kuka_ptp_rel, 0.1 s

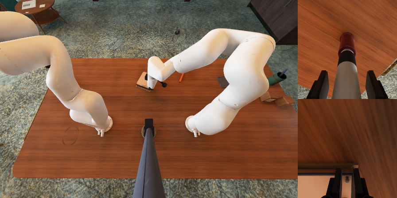R joints 46 6 1 141 1 32 159, 343 -22 63, 0 3 -100, -92 39 1, 15. L joints 12 17 -59 110 17 62 -22, 437 674 197, 0 0 -100, -53 85 0, 52. Camera -100 0 786, 42 0 -91, 0 -100 0

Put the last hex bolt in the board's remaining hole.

R: PTP_REL {A1 -0.50, A2 -2.11, A3 -0.24, A4 -0.13, A5 0.06, A6 2.20, A7 -1.77}
L: GRIP(51.0)
